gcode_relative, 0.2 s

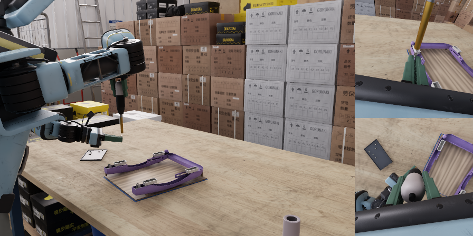R 544 72 315, 19 10 -98, 46 -89 0, 35. L 529 75 124, 84 -49 -23, -50 -87 0, 2. Base. Camera -234 -1089 514, 67 71 -22, 72 -69 -2

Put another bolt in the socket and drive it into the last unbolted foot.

T1 G91 G1 X0.7 Y-0.8 Z-3.3 A0.0 B0.0 C0.0 S0.0
T2 G91 G1 X0.0 Y0.0 Z0.0 A0.0 B0.0 C0.0 S0.0
